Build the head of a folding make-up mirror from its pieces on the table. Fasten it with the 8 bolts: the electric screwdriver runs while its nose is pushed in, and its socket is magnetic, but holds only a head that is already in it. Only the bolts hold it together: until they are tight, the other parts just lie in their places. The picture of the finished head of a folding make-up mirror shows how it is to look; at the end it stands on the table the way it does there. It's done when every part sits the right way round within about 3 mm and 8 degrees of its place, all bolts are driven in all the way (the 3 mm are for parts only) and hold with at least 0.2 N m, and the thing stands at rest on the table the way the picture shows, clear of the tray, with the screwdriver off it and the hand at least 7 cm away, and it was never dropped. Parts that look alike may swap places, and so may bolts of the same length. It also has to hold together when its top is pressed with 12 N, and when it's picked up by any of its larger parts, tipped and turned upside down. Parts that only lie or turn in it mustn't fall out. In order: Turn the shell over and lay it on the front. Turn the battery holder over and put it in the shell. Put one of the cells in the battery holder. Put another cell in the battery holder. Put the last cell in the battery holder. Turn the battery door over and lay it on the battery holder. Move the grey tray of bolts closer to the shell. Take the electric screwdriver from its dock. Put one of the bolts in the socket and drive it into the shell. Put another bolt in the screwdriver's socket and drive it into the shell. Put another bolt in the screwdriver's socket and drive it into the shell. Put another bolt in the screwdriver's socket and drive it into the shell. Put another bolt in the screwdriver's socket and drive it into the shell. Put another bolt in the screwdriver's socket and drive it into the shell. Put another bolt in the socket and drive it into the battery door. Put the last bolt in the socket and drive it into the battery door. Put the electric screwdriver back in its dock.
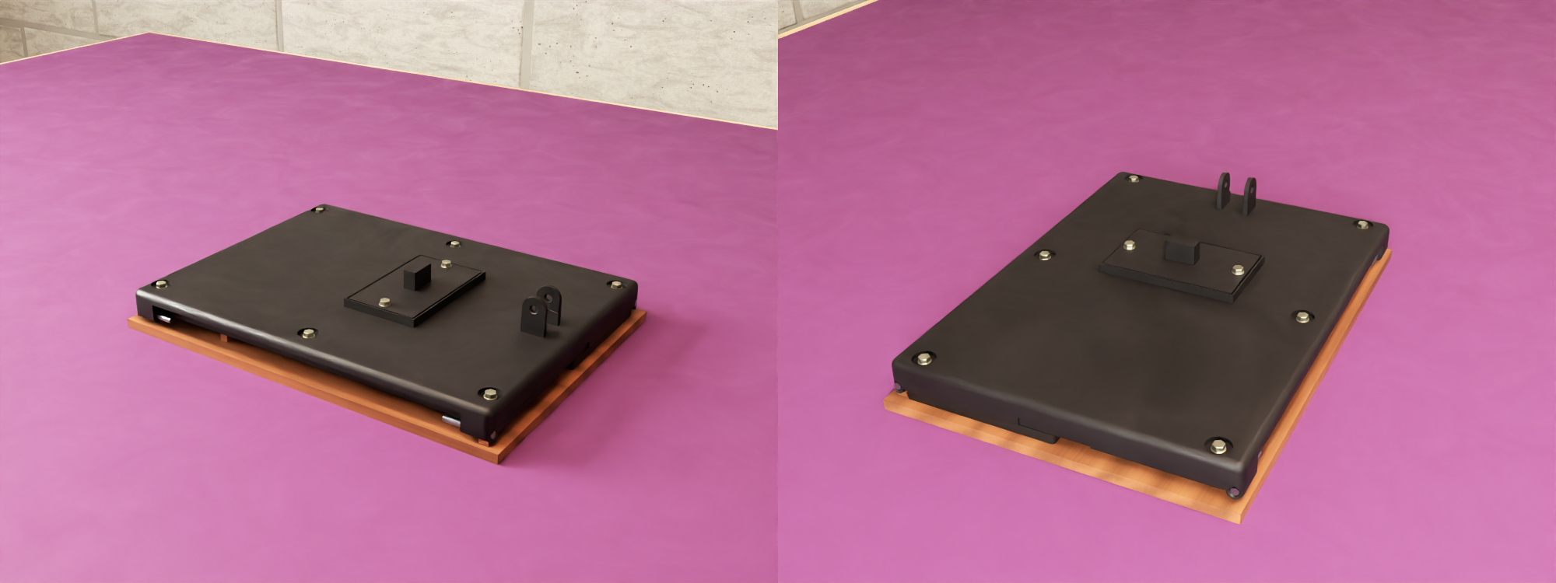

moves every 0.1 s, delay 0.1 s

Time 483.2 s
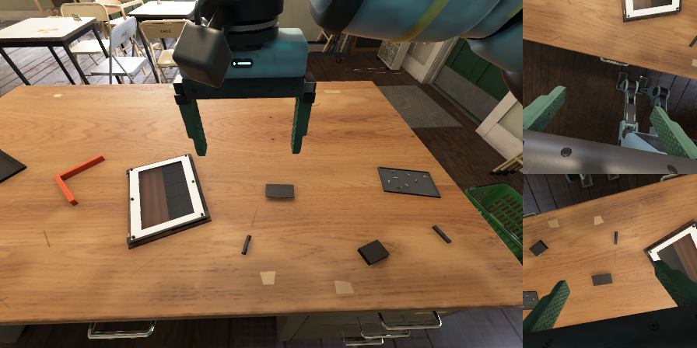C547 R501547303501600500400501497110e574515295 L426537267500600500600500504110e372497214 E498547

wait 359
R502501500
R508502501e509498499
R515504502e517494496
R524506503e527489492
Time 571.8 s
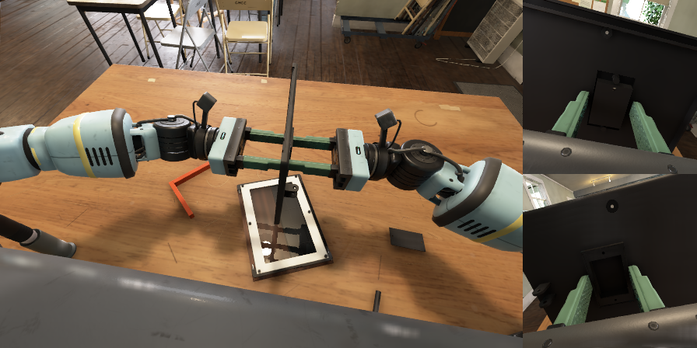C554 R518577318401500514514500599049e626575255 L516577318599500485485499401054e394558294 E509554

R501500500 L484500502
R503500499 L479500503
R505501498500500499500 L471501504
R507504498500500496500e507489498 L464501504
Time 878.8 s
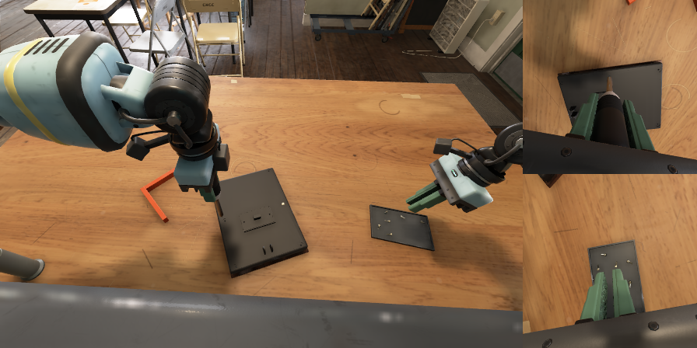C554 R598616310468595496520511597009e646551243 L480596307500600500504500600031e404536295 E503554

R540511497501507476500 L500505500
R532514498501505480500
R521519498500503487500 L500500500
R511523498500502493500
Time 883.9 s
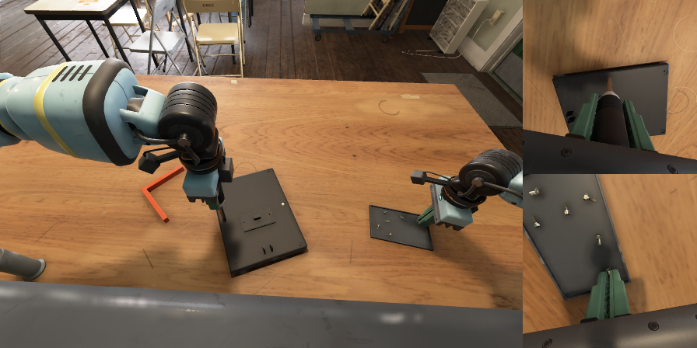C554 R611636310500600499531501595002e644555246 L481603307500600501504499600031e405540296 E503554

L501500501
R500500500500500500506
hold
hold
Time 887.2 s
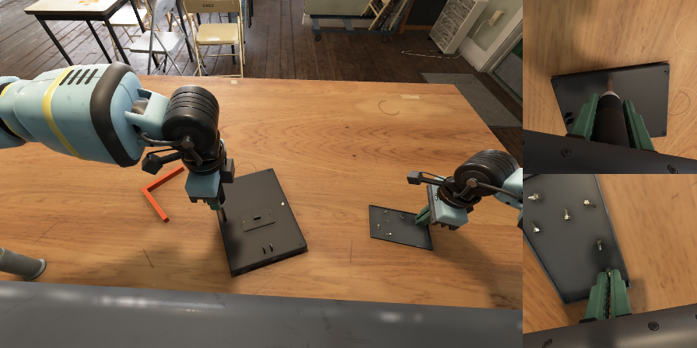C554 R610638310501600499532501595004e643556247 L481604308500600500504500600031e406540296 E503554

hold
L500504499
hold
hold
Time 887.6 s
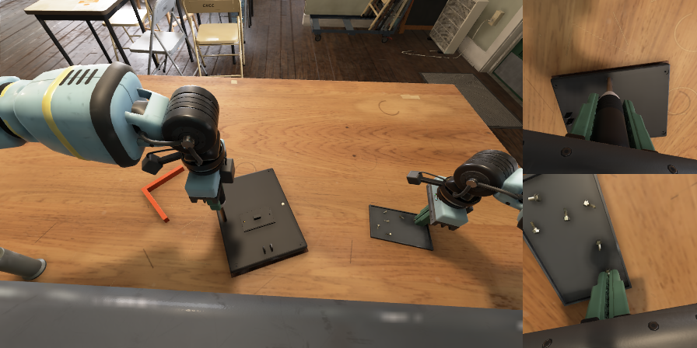C554 R610638310501600499532500595002e643556247 L481604308500600500504500600031e406540296 E503554

R500502500500500501507
hold
hold
L500504500
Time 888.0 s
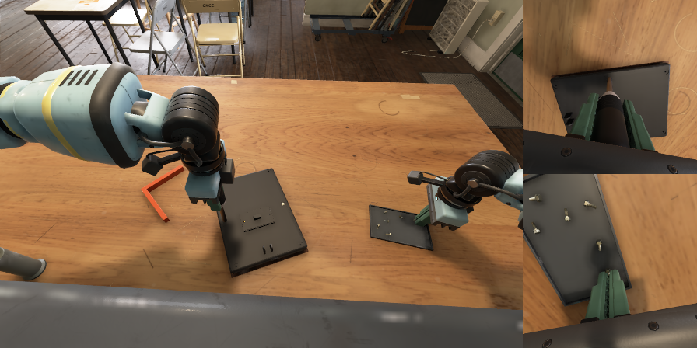C554 R610638310500600500532500595002e644556247 L481604308500600500504500600031e406540296 E503554

hold
hold
hold
R500501500
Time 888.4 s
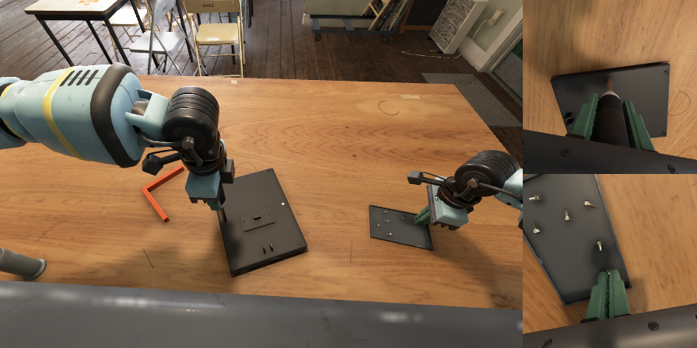C554 R610638310500600500532501595002e644556247 L481605308500600500504500600031e406541296 E503554

R500499500
R500496500 L500504499
R500485501
R499475502
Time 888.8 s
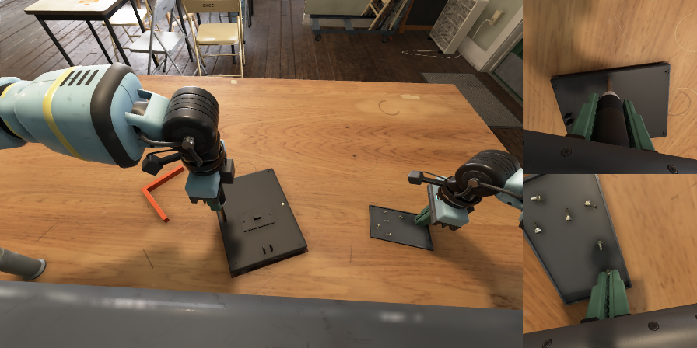C554 R610636310500600499532501595002e644555246 L481605308500600500504500600031e405541296 E503554

R497466501499499502500
R493462500499498505500
R480471501499496513500 L500504500
R466484503498493522500
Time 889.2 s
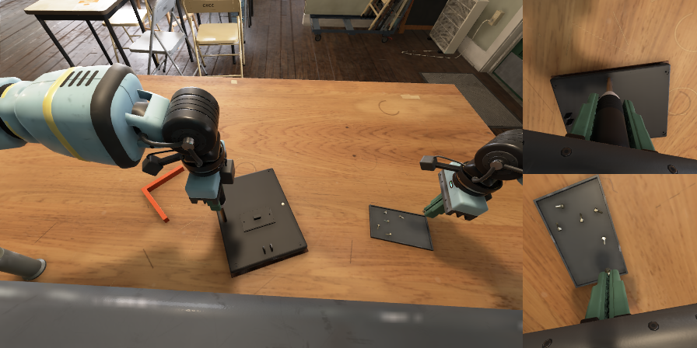C554 R607621311494600499529503596002e645551244 L481605308500600500504500600031e406541296 E503554

R458490505498492528500
R455492505499492530500e497505507
R455492506500492530500
R455490506501493530500
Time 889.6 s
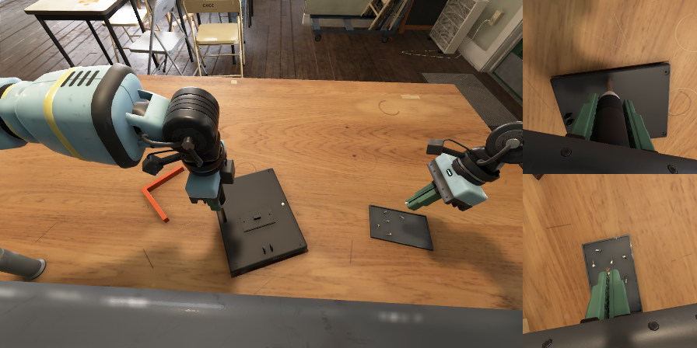C554 R588616312454589493514515598002e644553247 L481605308500600500504500600031e406541296 E503554

R455489505502494531500
R456489504503494531500 L500504499
R456489504504494530500
R457488504504495530500
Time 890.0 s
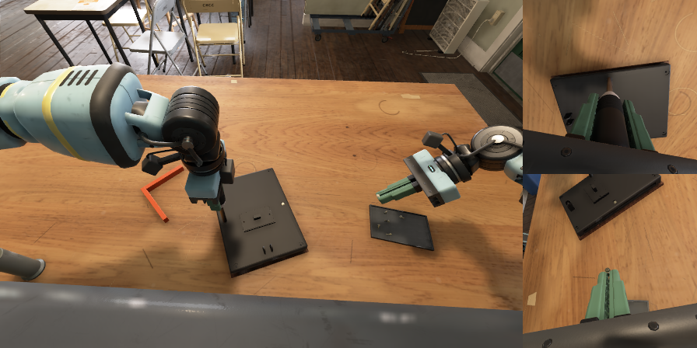C554 R569611314420559489497514599002e640562251 L481605307500600500504500600031e406541296 E503554

R459488505504497531500
R463488505504498530500
R471490504504498524500e483525509
R479492503503499517500
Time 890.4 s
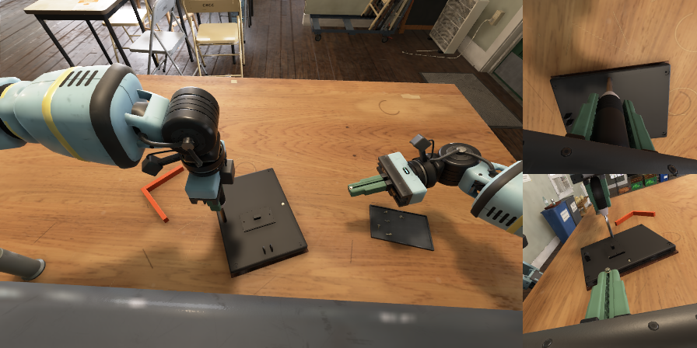C554 R552605316403519487488504599002e632575255 L481605307500600500503500600031e405541296 E503554

R489496502501500509500
R497500500500500503500
R500500500
hold
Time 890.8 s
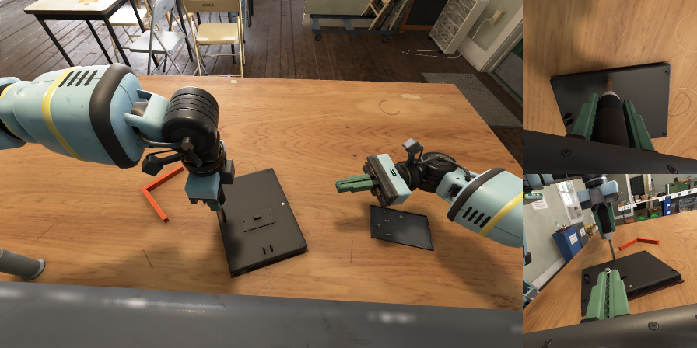C554 R548604316401508487487500599002e630578256 L481604307500600500504500600031e405541296 E503554

hold
L500503500
L500501499500498500500
L500499499500496500500
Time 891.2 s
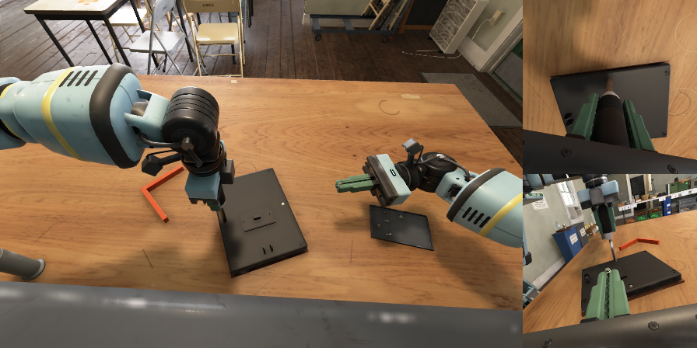C554 R548604316401508487487500599002e630578256 L481604307500600500503500600031e405540296 E503554

L500498499499495500500e500496500
L500497500499496500500
L500494499
L500492499
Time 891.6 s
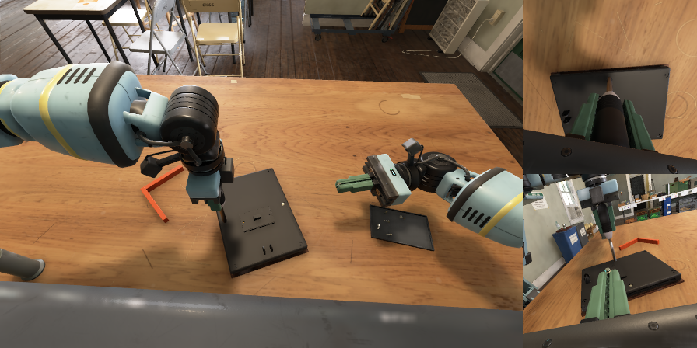C554 R548604316401508487487500599002e630578255 L481604307500600500497500600031e405539296 E503554

hold
hold
hold
hold
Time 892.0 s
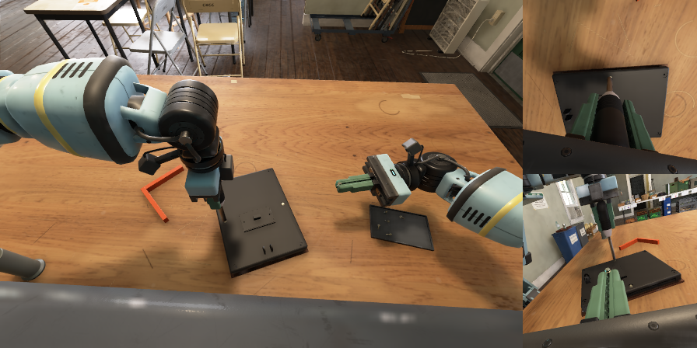C554 R548604316401508487487500599002e630578255 L481602307500600500497500600031e405539296 E503554

hold
L500497500
L500493500
L500486500
L500478500
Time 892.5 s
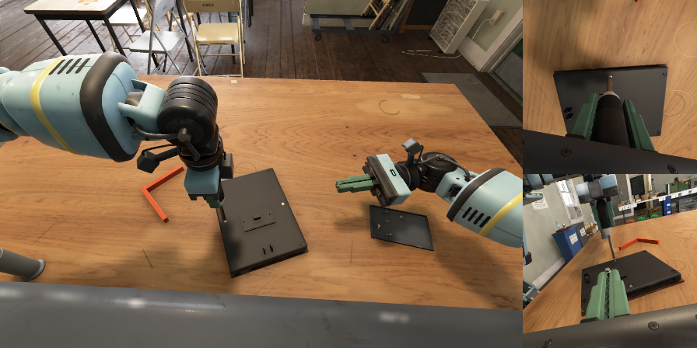C554 R548604316401508487487500599002e630578255 L481600307500600500497500600031e405538296 E503554

L505472501
L510470502
L520471504500501500500
L529474505
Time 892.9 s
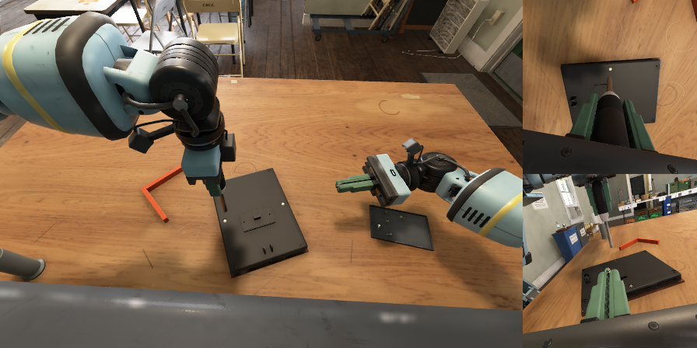C554 R548604316401508487487500599002e631578256 L486587308500600500498500600031e410531297 E503554

L536478506500502500500e535484510
L541481507
R498500500 L543483508501502500500
R496502499 L542485508
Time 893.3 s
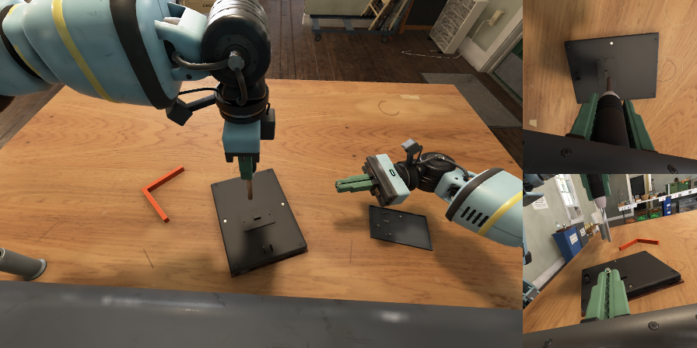C554 R547605317401508487487500599002e630578256 L503579312499600500501500600031e427526302 E503554

R492501499 L542484510500502499500
R487501498 L541484510500502499500
R483501498 L539487508
R480501498 L536491507501501500500
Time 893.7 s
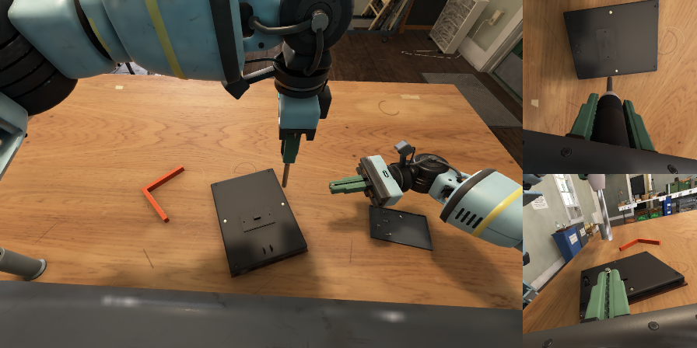C554 R542605316401508487487500599002e629579257 L521572316500600499503501600031e445524303 E503554

R481502498 L529496506
R483502498 L522501505
R487501499 L515503504
R491500499 L510502502
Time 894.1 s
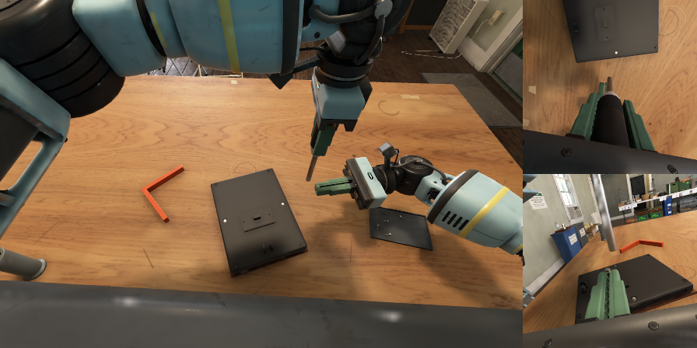C554 R535606315401508487487500599002e626581258 L532572318499600500504500600031e457524302 E503554

L506501501
hold
R500500500
hold
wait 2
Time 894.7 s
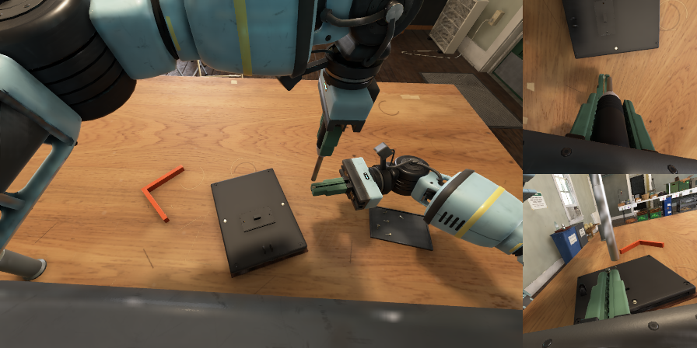C554 R534606315401508487487500599002e626582258 L533573318500600500503500600031e458524301 E503554

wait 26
L500500498
L501503495
L502505494
L502505495
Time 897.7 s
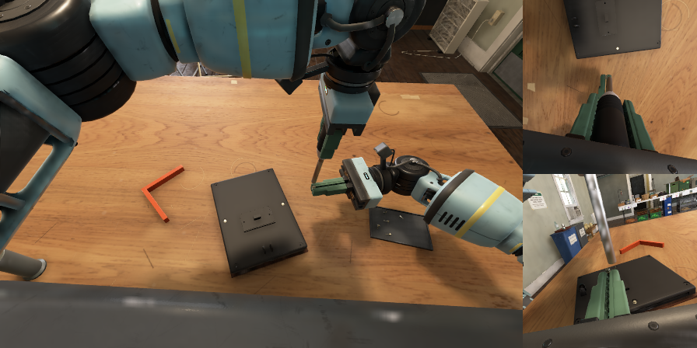C554 R534606315401508487487500599002e626582258 L534574317500600500503500600031e458525301 E503554

L501503496
L500502498
L500501499
L501501499
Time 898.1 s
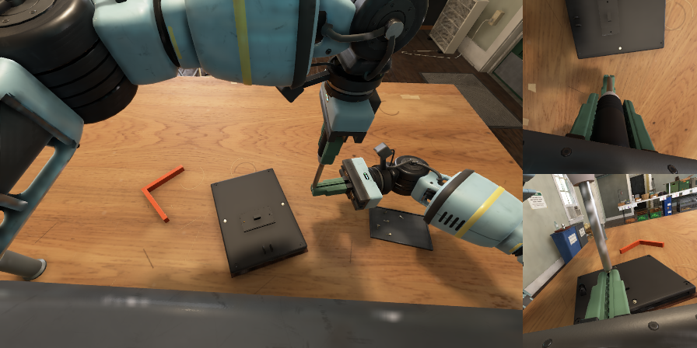C554 R534606315401508487487500599002e626582258 L534575316500600500503500600031e458525302 E503554

L501501498
hold
L500501499
L500502500
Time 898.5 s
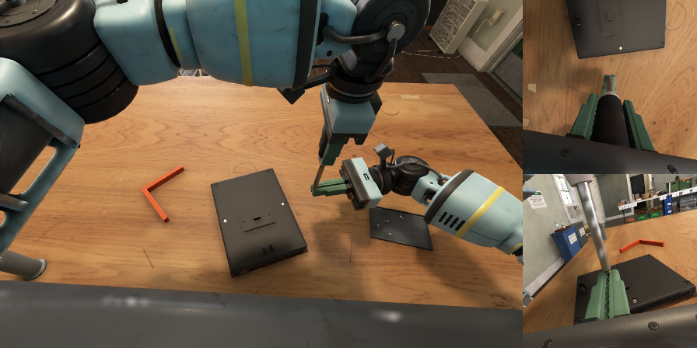C554 R534606315401509487487501599002e626582259 L534575315500600500503500600031e458525302 E503554

L500503501
L500504501
L500505500
L500505500
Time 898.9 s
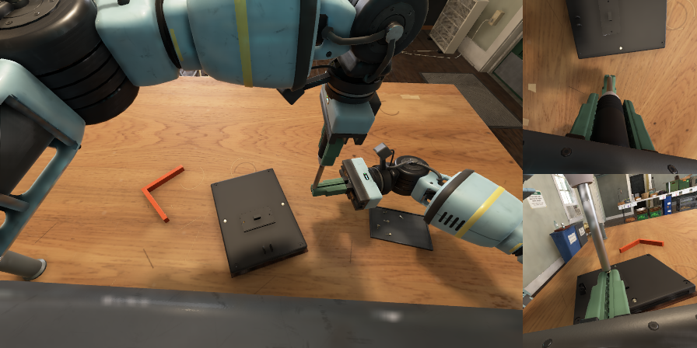C554 R534606315401509487487501599002e626582258 L534576315500600500503500600031e459526302 E503554

hold
L499504500
L499504499500501499500
L499503500
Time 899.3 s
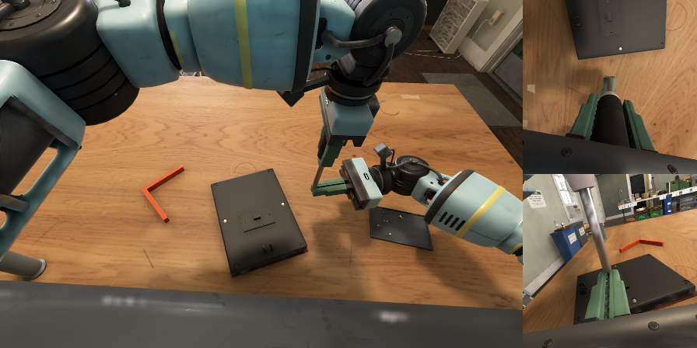C554 R534606315401509487487500599002e626581258 L534577315500600500504500600031e458526302 E503554

L500501500
L500499500
L500498500
hold
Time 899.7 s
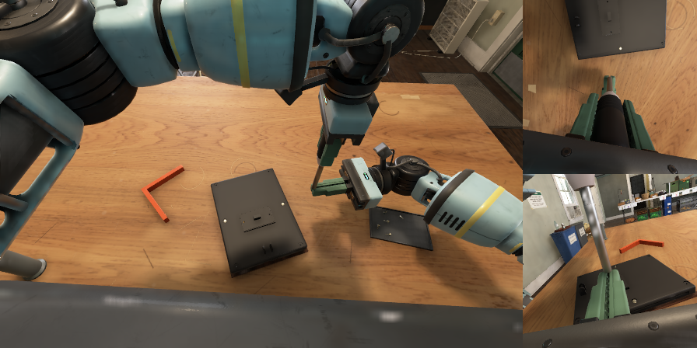C554 R533606315401508487487500599002e626582259 L534576315500600500504500600031e458526302 E503554

hold
hold
hold
hold
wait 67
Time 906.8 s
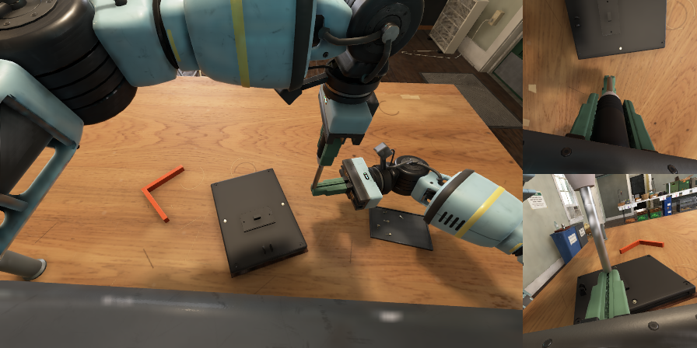C554 R534606315401508487487500599001e626582258 L534576315500600500504500600031e458526302 E503554

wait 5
R500500500500500500514
R500500500500500500508
hold
hold
hold
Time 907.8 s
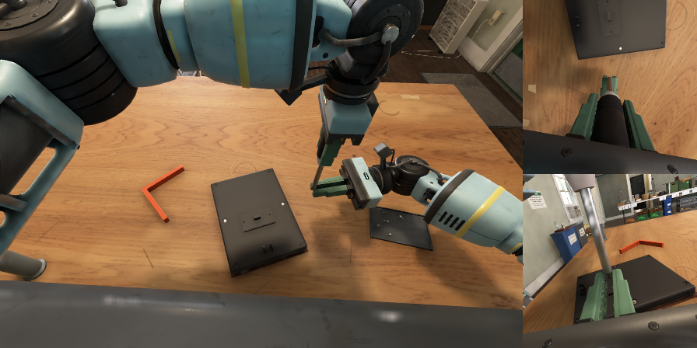C554 R534606315401508487487500599009e626582259 L534576315500600500504500600031e458526302 E503554

hold
L500498500
L500497500
R501500500 L499495500
R504500500 L496493500
R509499501 L490493503
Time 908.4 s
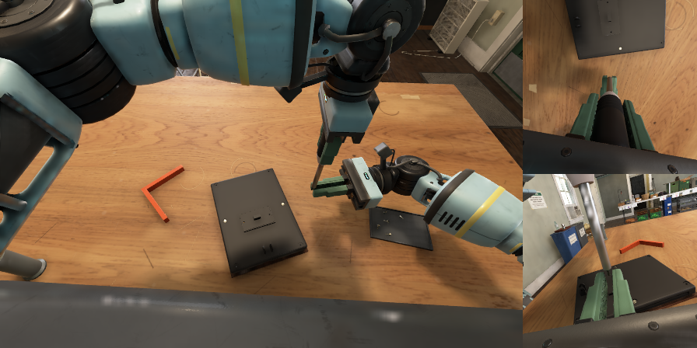C554 R534606315401508487487500599009e626581258 L533574315500600500504500600031e457525302 E503554

R515498502 L481497507
R519498502498500499500 L471503510
R521500501494501497500 L462509512
R520501501489502494500 L456511514e459504503
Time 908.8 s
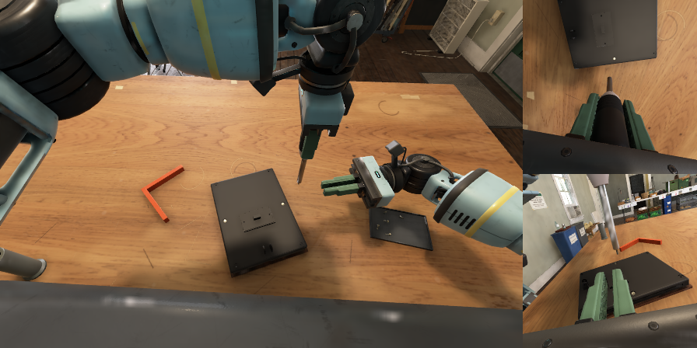C554 R542605316401510487488505599009e629579256 L521576319500600500504500600031e445526303 E503554

R516503501483503490500e512484500 L454513515
R513503500478504488500 L453512515
R512501500476505486500 L454510515
R511509497474506485500 L453515513
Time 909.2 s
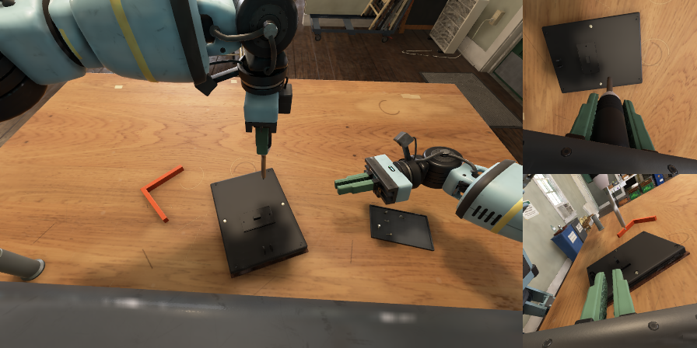C554 R548606316403521488495532595009e633573256 L503580325500600500504500600031e431526303 E503554

R511505499475509485500 L453513513
R511505498475510485500 L454513512
R511505498475511485500 L456514512
R511505498475512485500 L462515513
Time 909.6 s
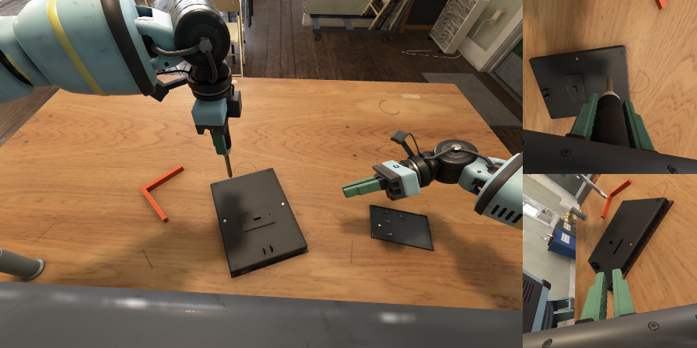C554 R553608315410541489522567571009e637563256 L480587331500600500504500600031e410532298 E503554

R511505498476513485500e505480501 L471517511
R511505498476514485500 L481518508
R512505499477516485500 L490518504
R512505498478517485500 L496515502
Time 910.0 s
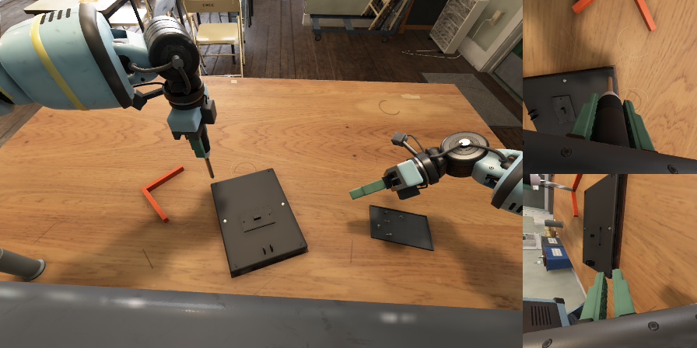C554 R558611314419557490551578536009e639556256 L471595335500600500504500600031e404537295 E503554

R512504498479518485500 L500509501
R512504498480519486500 L501504500
R512504498480520486500
R512504497481521486500
